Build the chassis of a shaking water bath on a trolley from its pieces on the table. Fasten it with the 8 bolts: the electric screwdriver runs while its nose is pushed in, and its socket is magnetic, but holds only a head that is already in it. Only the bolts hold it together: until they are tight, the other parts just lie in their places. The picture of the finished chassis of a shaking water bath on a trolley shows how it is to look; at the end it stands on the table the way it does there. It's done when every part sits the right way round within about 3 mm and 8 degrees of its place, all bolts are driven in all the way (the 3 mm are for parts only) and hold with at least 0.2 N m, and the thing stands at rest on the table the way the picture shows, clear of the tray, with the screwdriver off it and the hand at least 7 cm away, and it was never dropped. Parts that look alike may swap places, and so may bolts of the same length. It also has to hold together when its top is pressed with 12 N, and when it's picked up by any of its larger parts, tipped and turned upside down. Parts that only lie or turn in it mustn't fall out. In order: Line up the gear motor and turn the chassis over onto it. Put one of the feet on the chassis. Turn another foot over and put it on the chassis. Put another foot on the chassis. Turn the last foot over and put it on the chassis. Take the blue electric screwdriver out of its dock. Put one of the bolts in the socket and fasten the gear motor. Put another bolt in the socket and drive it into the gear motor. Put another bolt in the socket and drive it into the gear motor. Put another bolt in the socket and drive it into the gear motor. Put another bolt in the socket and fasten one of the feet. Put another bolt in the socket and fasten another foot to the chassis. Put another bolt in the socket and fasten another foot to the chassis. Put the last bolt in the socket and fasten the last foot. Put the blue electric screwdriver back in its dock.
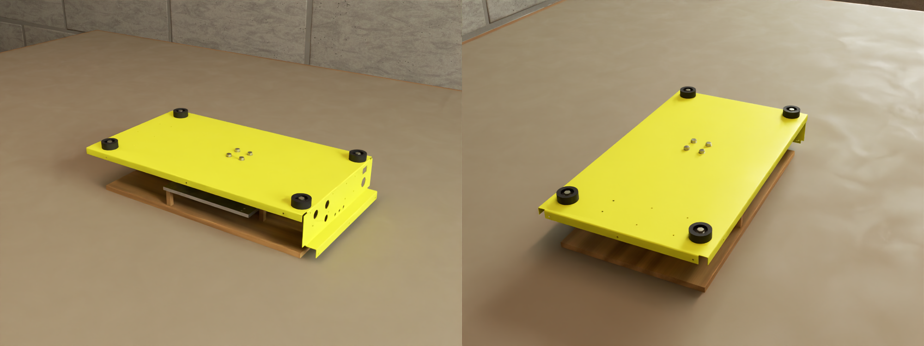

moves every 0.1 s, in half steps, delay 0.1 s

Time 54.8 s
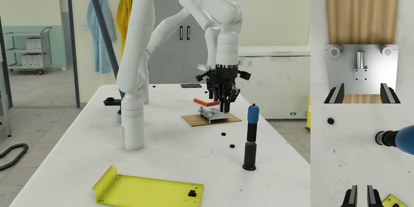C516 R553588513499600500527500404014e495466545 L569611640499600501475499597050e545491705

R477524442498560501500
R478524441500560500500
R479524443500558500500
R479522443499558498500
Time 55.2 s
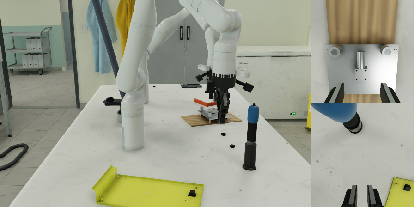C516 R549593501499600500482500402014e500468541 L569611640499600501475499597050e545491705

R477522442499560498500
R476524441500560500500
R477528440498560501500
R475528439498560501500
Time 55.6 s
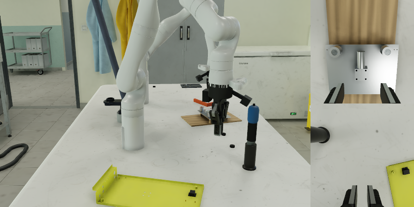C516 R544598488499600500440500420014e505470536 L569611640499600501475499597050e545491705

R473528444500560500500
R471528445500562500500
R470532443500562500500
R470534443500560500500
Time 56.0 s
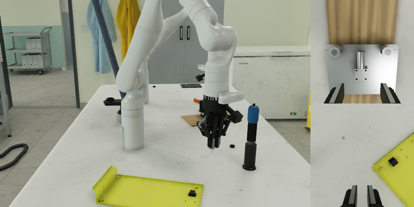C516 R538605475499600501410500455014e511475529 L569611640499600501475499597050e545491705

R469532442498562501500
R473530444497562499500
R470532448499560498500
R472532456500554500500
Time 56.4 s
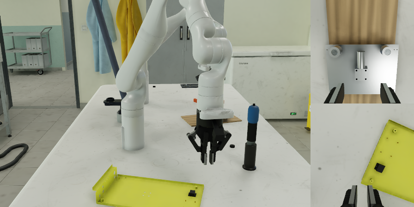C516 R532612463500600501400500501014e516480520 L569611640499600501475499597050e545491705

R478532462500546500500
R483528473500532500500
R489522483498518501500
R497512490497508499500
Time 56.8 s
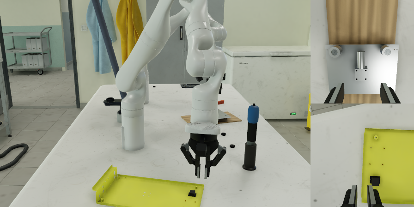C516 R528618456500600501404499526014e520485514 L569611640499600501475499597050e545491705

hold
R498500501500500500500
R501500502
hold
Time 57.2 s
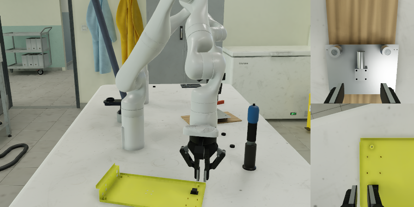C516 R527618456500600501404500527014e520485514 L569611640499600501475499597050e545491705

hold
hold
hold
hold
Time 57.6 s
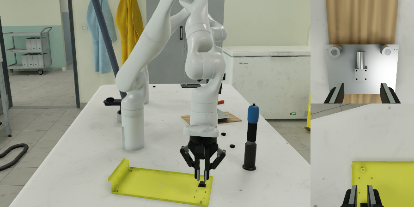C516 R528618456500600501404500527014e520486514 L569611640499600501475499597050e545491705

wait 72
L500502500
R505504504 L500508500
R510512511 L500518500
R516522521 L499532498
R518530529 L499542498
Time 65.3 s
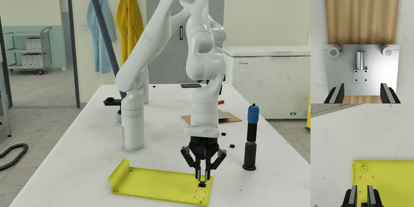C516 R529620457500600501404500527014e521486514 L570613640499600501475499597050e546493704

R519532533 L501542497
R521534532 L502536495
R525534530500502500500 L500530496
R523534531 L499526498
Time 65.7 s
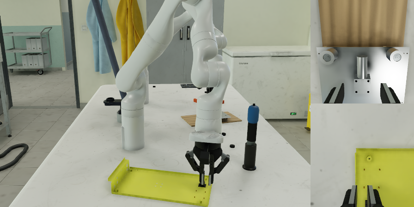C516 R534627464500600501404500528014e526488515 L570622639498600501475499597050e549497701

R518530522 L501518502
R511524512 L502510499
R506520508 L502504499
R501518502 L500502500500500500460
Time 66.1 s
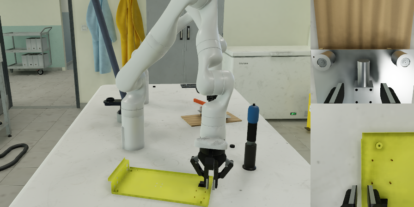C516 R537634468500600501404499528014e529491515 L570626639499600501475499597050e550498700

R499512498 L500500500500500500460
R499506498 L500500500500500500460
hold
R496502500500500500486 L500500500500500500466
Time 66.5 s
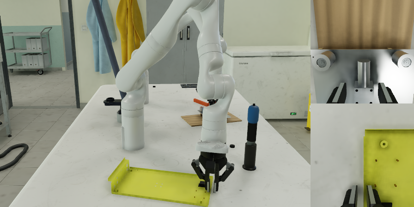C516 R538636468500600501404500528013e529492514 L570626640499600501475499597025e550498700

hold
hold
hold
R500502500
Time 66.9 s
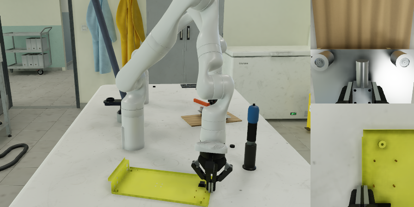C516 R537636468500600501404500528000e529492514 L570626640499600501475499597024e550498700

L501498497
L501498497498498501500
L499496498498490501500
L497494499500480500500
L493494499500466500500
L492494497500456500500
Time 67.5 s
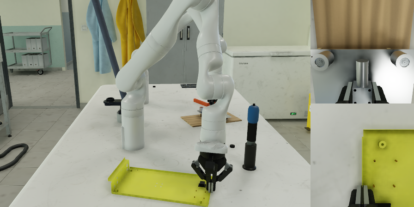C516 R537636468500600501404500528000e529492514 L569626640498600501464499593024e549497699

L492494497500450500500
L492496497500448500500
L491496496499448498500
L489494497500448500500
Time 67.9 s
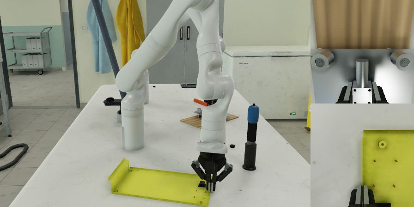C516 R537636468500600501404500528000e529492514 L568625639498600500432499573024e545494695

L490494498500452500500
L492494497500454500500
L488494495500452500500
L488496495500450500500
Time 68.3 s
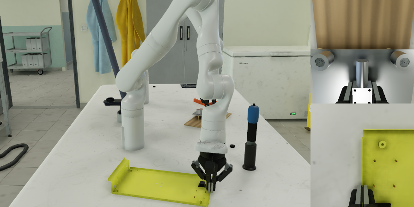C516 R537636468500600501404500528000e529492514 L567625639499600499409499542024e540491692

L488500495500450500500
L489500492500452500500
L489500492500460500500
L491500496500472500500
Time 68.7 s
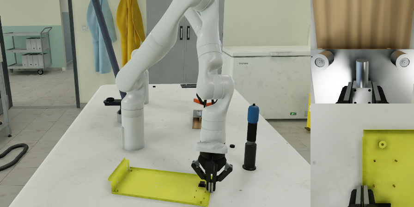C516 R537636468500600501404500528000e529492514 L564625638499600499400499506024e536490687

L497498499500484500500
hold
L502498499
L499502498500498500526
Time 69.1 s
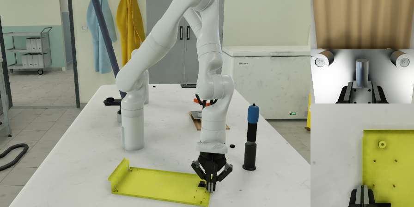C516 R537636468500600501404500528000e529492514 L564625638499600499400499495024e535490687

hold
L500498500
hold
hold
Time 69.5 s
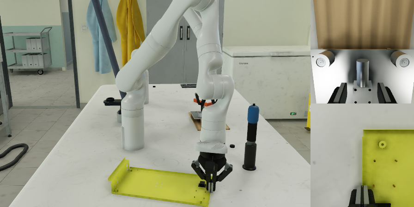C516 R537636468500600501404500528000e529492514 L564625638499600499400499495049e535490686

hold
L498500501
L500492500
L500480500
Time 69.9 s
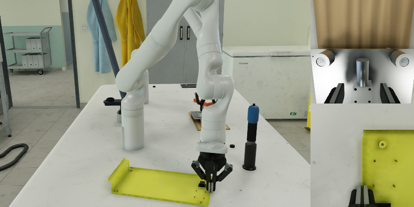C516 R537636468500600501404500528000e529492514 L564625638499600499400499495050e535489687

L501458502495500498500
L498446510488500499536
L499444519479500499500
L496452527470500500500
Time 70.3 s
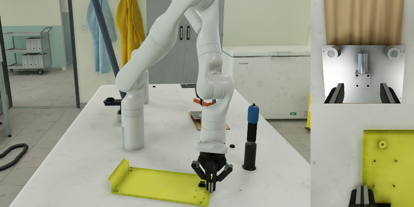C516 R537636468500600501404500528000e529492514 L563614640500600491400499495068e531483697

L500454530466500500500
L498456530466500500500
L497458529465500498500
L499462528466500500500
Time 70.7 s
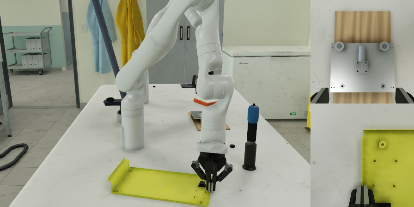C516 R537636468500600501404500528000e529492514 L563605646502594467400500495085e527476720

L499464528468500499500
L498464526468502499500
L499464523467502501500
L501466524469500501500
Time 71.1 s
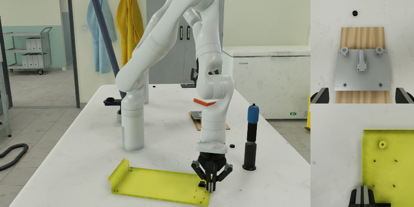C516 R537636468500600501404500528000e529492514 L563596652502584446400500496085e525477743

L501470520473500500500
L500478513480500501500
L502490508
L501498502
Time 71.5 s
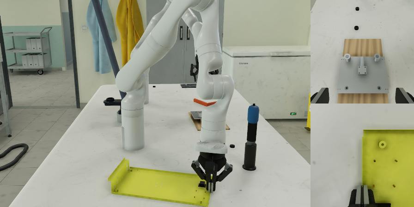C516 R537636468500600501404500528000e529492514 L563592655503576435400500495085e525482759

hold
hold
hold
hold
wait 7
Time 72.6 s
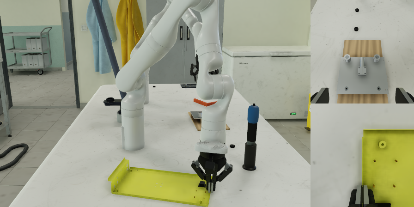C516 R537636468500600501404500528000e529492514 L563592655502576435400499495085e526482759

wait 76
L499502498502500499465
L501508493507500501500
L501516484514500502500
L501524477525500500500e501472407
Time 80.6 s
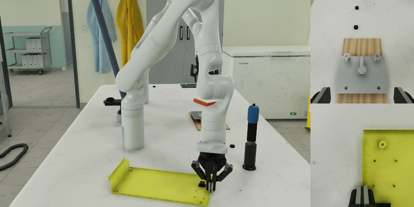C516 R537636468500600501404500528000e529492514 L563594654502579439400499495061e526480753

L499528471532500501500
L501526472532500501500
L500524473532500501500
L500526475534500500500
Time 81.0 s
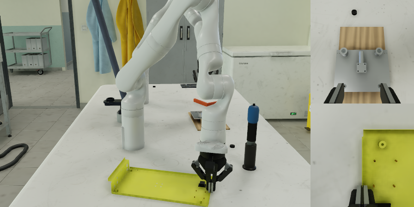C516 R537636468500600501404500528000e529492514 L563600648500591458400498495050e527476729

L500528473536500499500
L500532475538500500500
L499534471538500500500
L500532470537500501500
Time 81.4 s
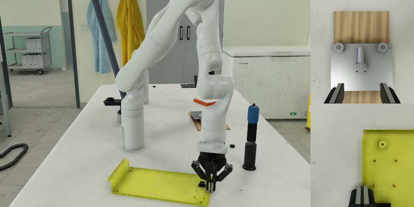C516 R537636468500600501404500528000e529492514 L563607642499599484400499495050e528479706

L501524477530500500500
L503514485520500499500
hold
hold
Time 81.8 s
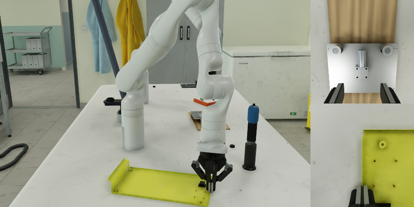C516 R537636468500600501404500528000e529492514 L563610638499600499400499495050e531483693

hold
L499500498
hold
hold
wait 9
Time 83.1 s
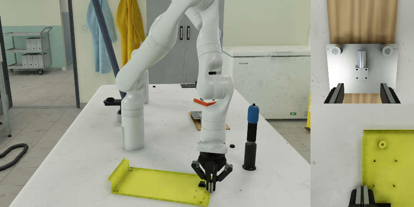C516 R537636468500600501404500528000e529492514 L563610638499600498400499495050e530483693

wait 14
L500508500
L502516499
L500530500
L501540497
L500546500
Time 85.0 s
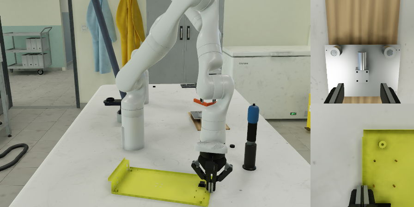C516 R537636468500600501404500528000e529492514 L564615638499600498400499495050e533486691

L499544503
L500534500
L499528498
L500518500
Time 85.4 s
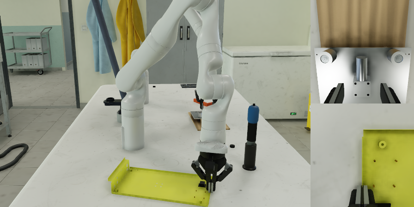C516 R537636468500600501404500528000e529492514 L564623638499600499400499495050e536489688

L498512501
hold
L500500500500500500460
L501500502500500500460
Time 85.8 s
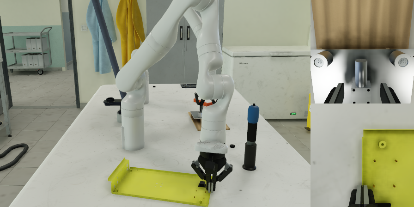C516 R537636468500600501404500528000e529492514 L563626638499600499400499495050e536490688

L502500499500500500460
L502500499500500500464
hold
L499500498500500500500
